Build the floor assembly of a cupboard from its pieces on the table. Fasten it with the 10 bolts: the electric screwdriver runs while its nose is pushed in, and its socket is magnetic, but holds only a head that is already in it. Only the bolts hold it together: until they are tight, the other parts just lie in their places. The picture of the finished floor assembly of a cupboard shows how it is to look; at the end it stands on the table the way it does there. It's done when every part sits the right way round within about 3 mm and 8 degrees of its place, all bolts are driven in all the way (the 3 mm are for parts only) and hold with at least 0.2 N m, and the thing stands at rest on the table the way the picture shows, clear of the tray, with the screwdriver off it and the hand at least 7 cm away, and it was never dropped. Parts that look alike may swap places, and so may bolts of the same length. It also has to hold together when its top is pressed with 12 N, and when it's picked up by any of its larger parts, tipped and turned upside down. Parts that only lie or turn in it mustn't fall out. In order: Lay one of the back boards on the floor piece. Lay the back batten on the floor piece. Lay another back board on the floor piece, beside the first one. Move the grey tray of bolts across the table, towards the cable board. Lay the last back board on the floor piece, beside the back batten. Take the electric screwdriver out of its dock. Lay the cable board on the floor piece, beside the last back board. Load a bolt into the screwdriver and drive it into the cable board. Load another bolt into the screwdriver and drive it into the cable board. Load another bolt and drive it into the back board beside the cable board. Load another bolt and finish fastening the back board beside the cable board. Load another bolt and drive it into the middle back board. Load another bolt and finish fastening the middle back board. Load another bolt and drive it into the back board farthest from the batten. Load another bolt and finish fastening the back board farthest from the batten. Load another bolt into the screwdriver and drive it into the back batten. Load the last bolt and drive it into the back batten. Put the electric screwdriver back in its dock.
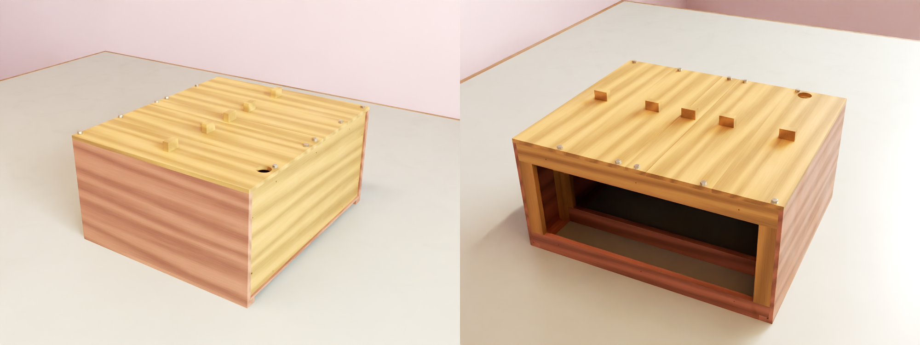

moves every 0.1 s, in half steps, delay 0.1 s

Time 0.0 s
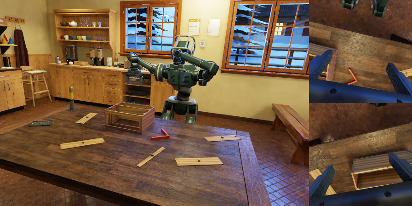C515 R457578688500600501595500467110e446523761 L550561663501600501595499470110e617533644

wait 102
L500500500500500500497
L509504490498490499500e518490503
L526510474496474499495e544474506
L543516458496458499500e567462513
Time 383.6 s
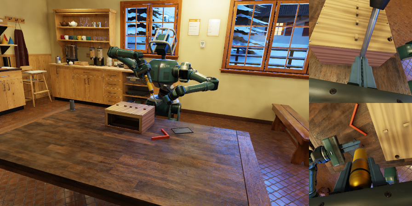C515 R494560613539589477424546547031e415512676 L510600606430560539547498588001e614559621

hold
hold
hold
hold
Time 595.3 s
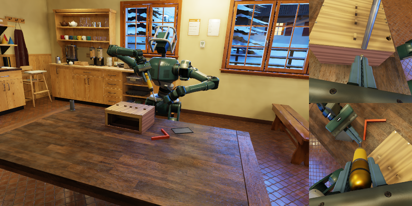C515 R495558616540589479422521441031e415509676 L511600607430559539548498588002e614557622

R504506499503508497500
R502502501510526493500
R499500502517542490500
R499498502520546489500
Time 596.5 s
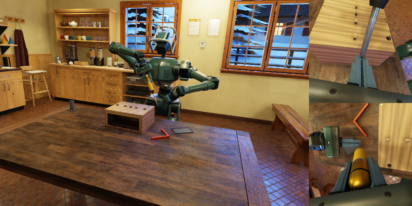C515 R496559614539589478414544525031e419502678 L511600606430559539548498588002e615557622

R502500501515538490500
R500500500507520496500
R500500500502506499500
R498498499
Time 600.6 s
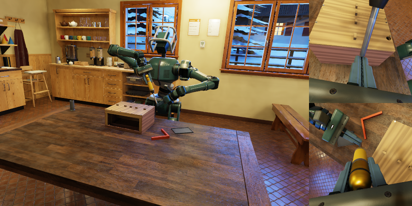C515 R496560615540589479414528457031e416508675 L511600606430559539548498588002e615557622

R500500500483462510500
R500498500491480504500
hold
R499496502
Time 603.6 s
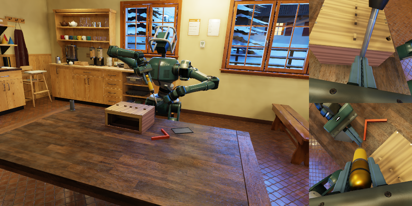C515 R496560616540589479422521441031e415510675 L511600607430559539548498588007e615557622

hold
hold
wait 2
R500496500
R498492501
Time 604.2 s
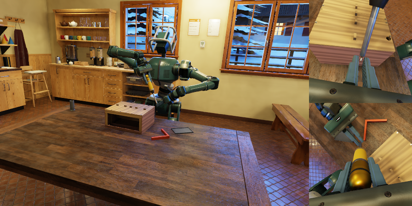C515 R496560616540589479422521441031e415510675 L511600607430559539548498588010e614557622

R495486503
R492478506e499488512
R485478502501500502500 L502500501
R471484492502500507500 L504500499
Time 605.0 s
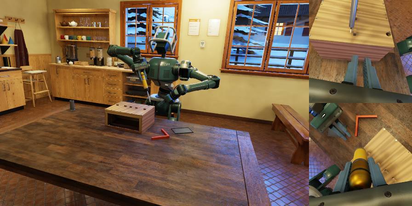C515 R482556611530594484420516441031e416508675 L516599606436568536548498588017e617554623

R426502462509500519500 L567484490477500456505
R424502460509502519500 L574482488474500453500
R425504458511502520500 L579480487475500451504e511448505
R427506458510500522500 L579480487475500451500
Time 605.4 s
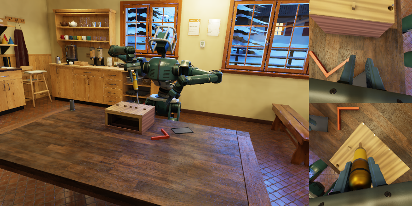C515 R467557602516598492418509443031e420509671 L531596604462590521547499588026e620543624

R431508459508500521500 L574480488475500451503
R436510463507500519500 L569482491477502456500
R447512468506500514500 L557482491481502463500
R468520480504500509500 L541486493487500473500
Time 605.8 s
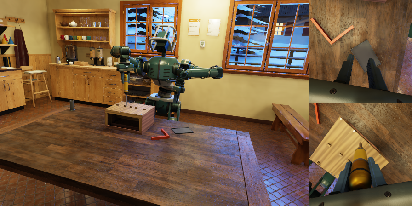C515 R453560594503600499418502443031e425510665 L546592601492600505547499588029e621537625

R488522492 L524492496492500483500
hold
R500500500500500500500 L502500501499500498505
L500500500500500500500
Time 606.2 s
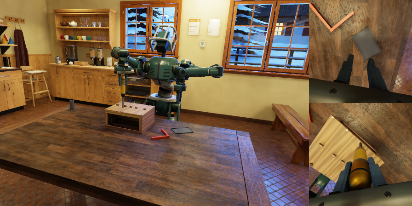C515 R451563593501600499418500443031e426512664 L549591601500600501546499589029e620536625

hold
L500500500500500500497
hold
hold
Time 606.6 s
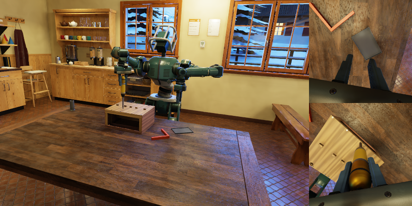C515 R451563593501600499418500443031e426512664 L549591601500600501546499589031e620536625

hold
hold
R500498500
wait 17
R499506502
R499518504
R499526504
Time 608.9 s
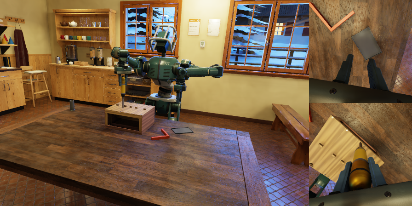C515 R451565593501600499418500443031e425512664 L549591601500600501546499589031e620536625

R499522502
R499516502
R499510502
R499506502
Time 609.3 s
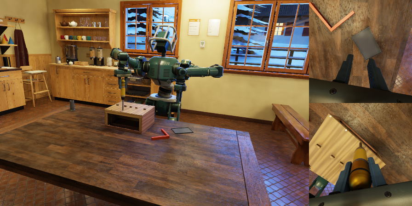C515 R451569594501600499418500443031e424514664 L549591601500600501546499589031e620536625

hold
hold
hold
hold
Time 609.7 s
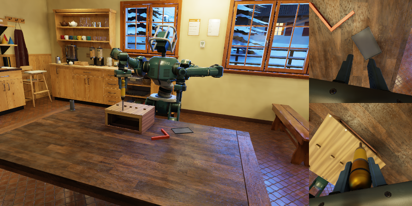C515 R451569594501600499418500443031e424514664 L549591601500600501546499589031e620536625

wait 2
R500500500
hold
R502498501
R503498503
R501500502
R497500503
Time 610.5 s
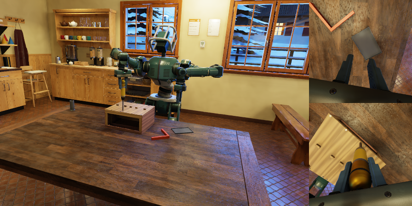C515 R452569594501600499418500443031e424514664 L549591601500600501546499589031e620536625

R496500501
R497500497
hold
R503500497 L500500500
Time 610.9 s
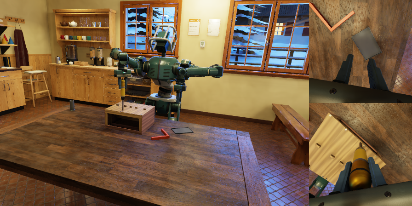C515 R451569594501600499418501443031e424514664 L549591601500600501546499589031e620536625

R506500500
R505500504
hold
R498498501
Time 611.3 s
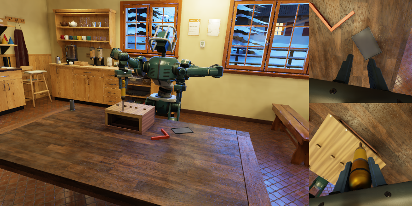C515 R452569594501600499418500443031e424514664 L549591601500600501546499589031e620536625

hold
R499498502502500501500
hold
hold
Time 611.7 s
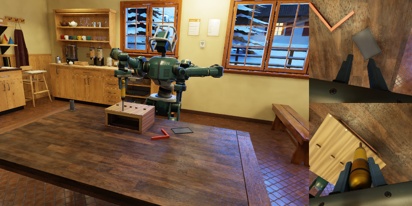C515 R452569594501600499418500443031e424514664 L549591601500600501546499589031e620536625

hold
hold
R500500500
R500502500
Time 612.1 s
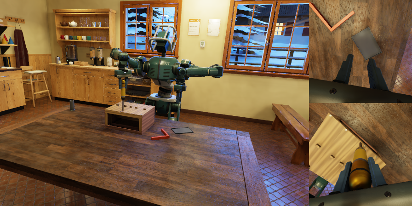C515 R451569594501600499418500443031e424514664 L549591601500600501546499589031e620536625

R500504500
R498506501
R498508501
R499508502
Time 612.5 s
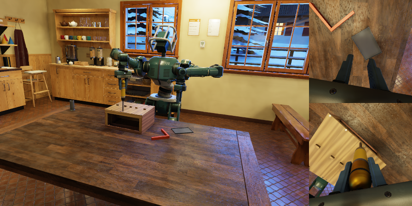C515 R451570594501600499418500443031e423515664 L549591601500600501546499589031e620535625

hold
R499508502
R499510502
hold
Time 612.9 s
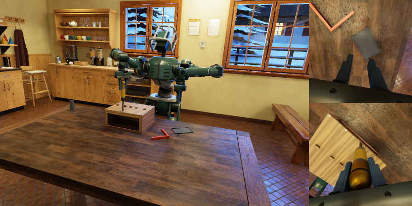C515 R451571594501600499418500443031e423515664 L549591601500600501546499589031e620535625

R499510502
hold
R499510502
hold
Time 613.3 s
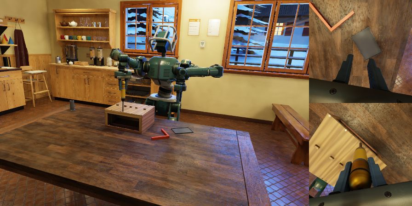C515 R452571594501600498418500443031e423515664 L549591601500600501546499589031e620536625

hold
R499510502
hold
hold
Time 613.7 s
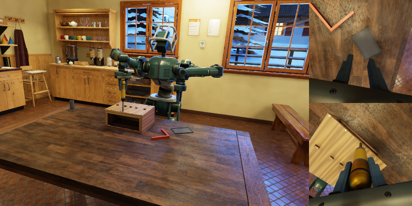C515 R452571594501600498418500443031e423515664 L549591601500600501546499589031e620536625

hold
R499510502
hold
hold
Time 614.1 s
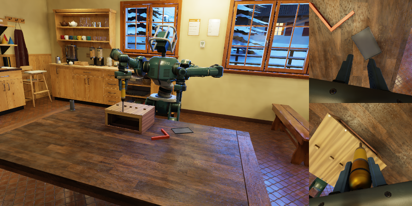C515 R452571594501600498418500443031e423515664 L549591601500600501546499589031e620536625

R499510502
hold
hold
hold
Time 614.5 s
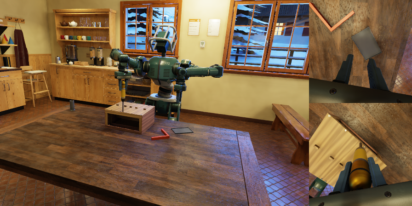C515 R452571594501600498418500443031e423515664 L549591601500600501546499589031e620536625

hold
R500510500
hold
hold
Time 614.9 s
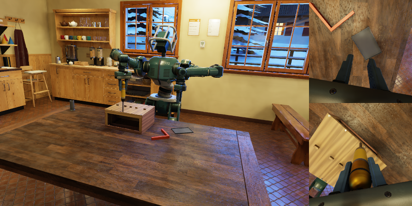C515 R452572594501600499418500443031e423515664 L549591601500600501546499589031e620536625

R499510502
hold
R499510502
hold
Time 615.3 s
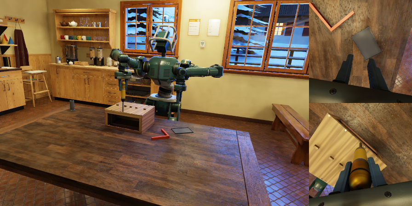C515 R452572594501600499418500443031e423515664 L549591601500600501546499589031e620536625

hold
hold
R499510502
hold
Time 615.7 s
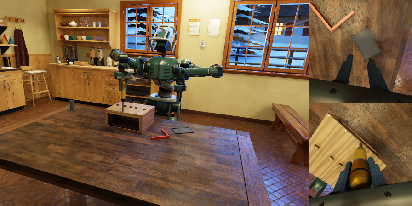C515 R452572594501600499418500443031e423515664 L549591601500600501546499589031e620536625

hold
hold
hold
hold
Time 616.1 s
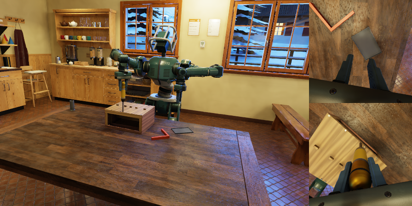C515 R452572594501600499418500443031e423515664 L549591601500600501546499589031e620536625

hold
hold
hold
hold
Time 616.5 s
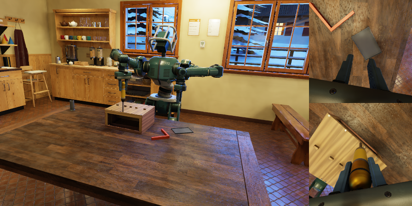C515 R452572594501600499418500443031e423515664 L549591601500600501546499589031e620536625

hold
hold
R499506502
R499500502
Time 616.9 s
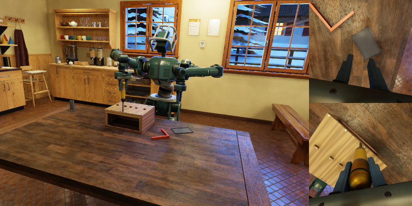C515 R452572594501600499418500443031e423515664 L549591601500600501546499589031e620536625

R499498502
R500498500
hold
R499498502
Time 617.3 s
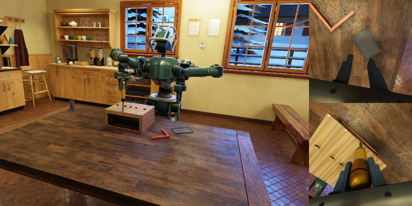C515 R451572594501600499418500443031e423515664 L549591601500600501546499589031e620536625

hold
hold
hold
hold
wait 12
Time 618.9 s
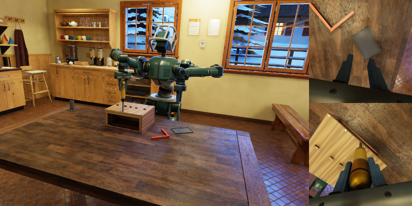C515 R451572594501600499418500443031e423515664 L549591601500600501546499589031e620536625

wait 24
R490498505500500494500
R480498513496500486500
R467502520490500478500
R457504525485500471500
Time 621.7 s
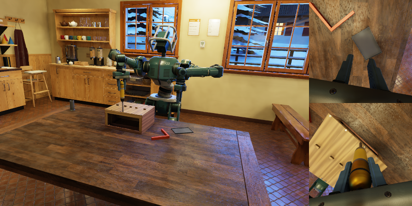C515 R447572596511599494418505443031e416517669 L549591601500600501546499589031e620536625

R453510526484500468500
R455512525484500468500
R462514522487500473500
R470512518490500478500
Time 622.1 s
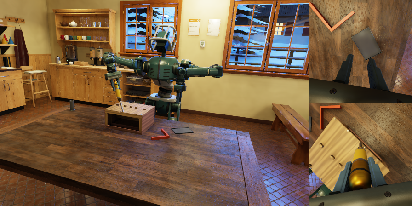C515 R438574601534592481421517441031e401525684 L549591601500600501546499589031e620536625

R480506511494500486500
R488498507498498493500
R495486503
R498476501
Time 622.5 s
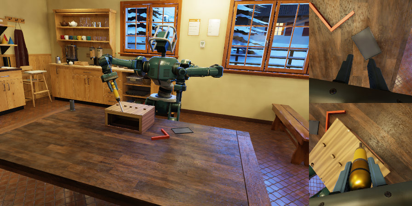C515 R434574603540589479422521440031e399528687 L549591601500600501546499589031e620536625

R494464500e501482504
R482456503
R452462509499500502500
R420478517502500507500
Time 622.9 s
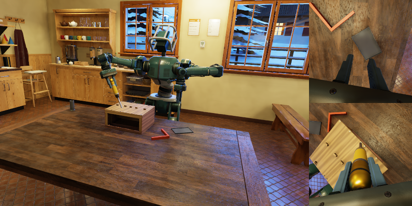C515 R430566604539589479422520440031e399524689 L549591601500600501546499589031e620535625

R401486519504498507500
R396488522504498507500
R397488525502498509500
R401488528502498509500
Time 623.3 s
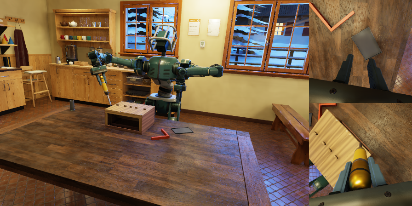C515 R408564608534592482422517440031e397525691 L549591601500600501546499589031e620535625

R401488532504498509500e501492504
R402490536504498509500
R402490543504498509500
R402492551504498509500
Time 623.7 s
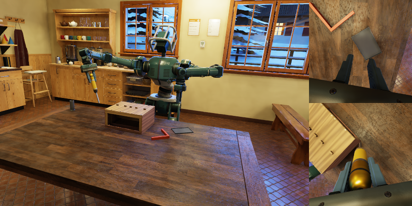C515 R387562616529595485422513439031e397524693 L549591601500600501546499589031e620535625

R406494558504498509500
R411496562504498509500
R413498564504498509500
R414498567506498508500
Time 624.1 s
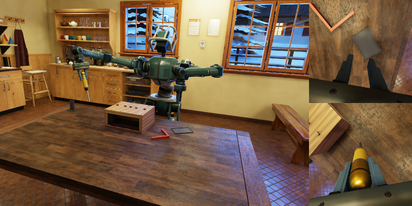C515 R368562629522597487422510438031e396524696 L549591601500600501546499589031e620535625

R422498569506498508500
R430500571504498509500
R430498576504498509500
R431498580504498509500
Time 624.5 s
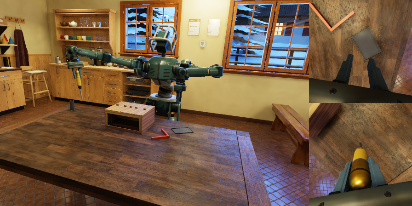C515 R352562645516598491423507437031e394524699 L549591601500600501546499589031e620535625

R436498584504498509500
R439496589505498510500
R444496592506498508500
R452496594504498507500
